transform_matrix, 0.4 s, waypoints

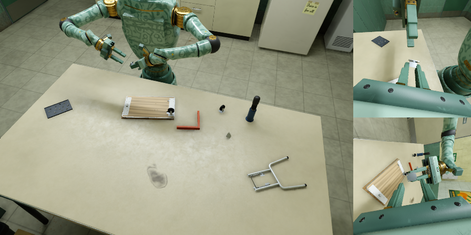R 458 -7 1031, 1 90 -43, -7 43 90, 42. L 463 65 999, -7 -83 -56, -96 21 -19, 17. Base. Camera 1450 644 1854, -62 -20 -76, -31 95 1
right matrix: -0.997 -0.072 0.013 0.458 -0.019 0.425 0.905 -0.007 -0.071 0.902 -0.426 1.031; gripper: 0.042
left matrix: -0.272 -0.959 -0.073 0.463 -0.521 0.211 -0.827 0.065 0.809 -0.187 -0.557 0.999; gripper: 0.017
base: 0.000 0.000 0.000

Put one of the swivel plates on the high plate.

right matrix: -0.994 0.109 0.019 0.441 0.090 0.696 0.712 -0.107 0.064 0.710 -0.701 1.026
left matrix: -0.544 -0.820 0.178 0.496 -0.654 0.280 -0.703 0.061 0.527 -0.499 -0.688 0.968; gripper: 0.000
base: 0.000 0.000 0.001
